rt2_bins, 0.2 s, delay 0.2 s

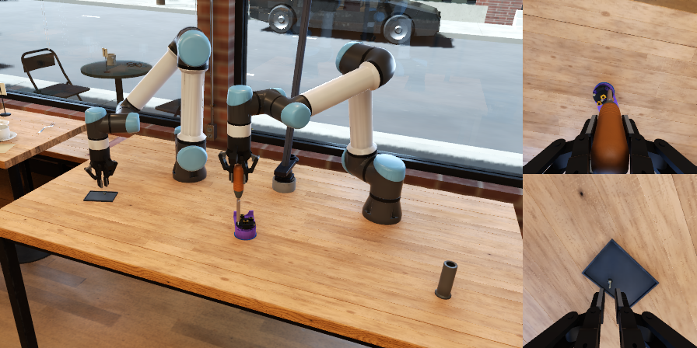R 360 -644 821, 0 -1 -100, 88 -47 0, 14. L 429 -34 999, -1 0 -100, 17 -99 -1, 35. Camera 1699 484 1664, -85 -30 -43, -35 94 4

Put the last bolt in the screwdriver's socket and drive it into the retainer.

0 128 128 128 128 128 128 212 128 128 126 128 128 128 181
